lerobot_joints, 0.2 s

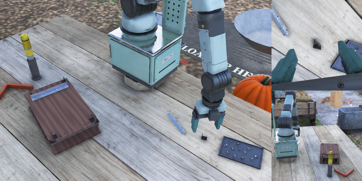R joints -75 52 -2 106 4 22 19, 131 416 65, 0 0 -100, -78 63 0, 80. Camera 835 708 871, -56 -51 -66, -67 75 -1
{"j1.pos": -74.9, "j2.pos": 52.1, "j3.pos": -1.6, "j4.pos": 106.3, "j5.pos": 3.8, "j6.pos": 21.6, "j7.pos": 19.1, "grip.pos": 85}

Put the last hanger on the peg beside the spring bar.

{"j1.pos": -76.3, "j2.pos": 52.9, "j3.pos": -2.5, "j4.pos": 104.2, "j5.pos": 1.3, "j6.pos": 24.8, "j7.pos": 17.4, "grip.pos": 85}
